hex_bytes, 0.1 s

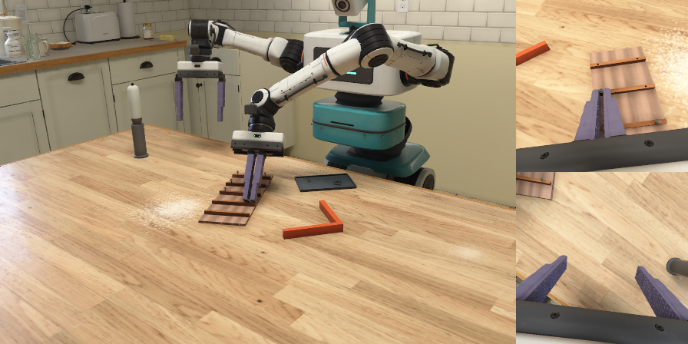R -191 387 1516, -5 97 -23, -97 0 23, 117. L -36 490 1132, -17 74 -65, -97 -2 23, 6. Base. Camera 1275, -1 35 94, 100 3 0

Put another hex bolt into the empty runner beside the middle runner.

800800800800800800151800800800800800800E75800800800
